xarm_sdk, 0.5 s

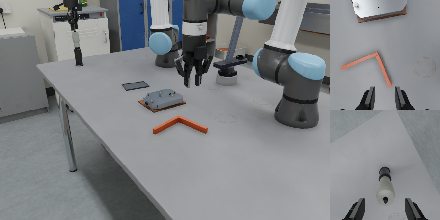R 497 -697 222, 0 -1 -100, -50 -87 1, 61. L 408 241 171, 0 0 -100, -98 17 0, 31. Camera 982 944 498, -50 -75 -44, -83 55 -1
right.set_servo_cartesian([496.5, -697.0, 222.3, 179.5, 0.0, -30.1])
right.set_gripper_position(608)
left.set_servo_cartesian([408.1, 241.3, 171.5, 179.9, 0.2, -100.0])
left.set_gripper_position(313)

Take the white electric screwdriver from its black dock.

right.set_servo_cartesian([496.6, -696.4, 179.1, 179.4, -0.2, -30.1])
right.set_gripper_position(542)
left.set_servo_cartesian([408.1, 241.4, 171.5, 179.9, 0.2, -100.0])
left.set_gripper_position(319)
